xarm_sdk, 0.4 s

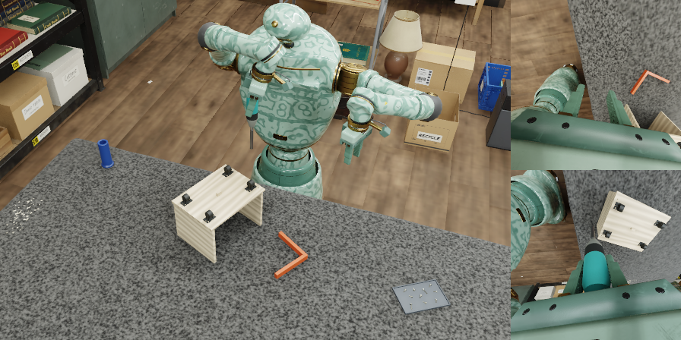R 491 -11 1169, 4 -26 -97, 99 17 0, 37. L 449 320 1038, 0 -1 -100, 93 -37 0, 42. Base. Camera 1742 430 2087, -71 -24 -66, -33 94 2
right.set_servo_cartesian([491.2, -11.1, 1169.1, 180.0, 15.2, 99.8])
right.set_gripper_position(285)
left.set_servo_cartesian([449.2, 320.5, 1038.0, -179.9, 0.4, 68.0])
left.set_gripper_position(321)
base.move(0.0, 0.0, 0.0)

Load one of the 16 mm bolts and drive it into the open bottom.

right.set_servo_cartesian([491.0, -11.0, 1170.1, 180.0, 15.2, 99.8])
right.set_gripper_position(0)
left.set_servo_cartesian([449.1, 320.6, 1038.0, -179.9, 0.4, 68.0])
base.move(14.3, 15.4, 0.0)
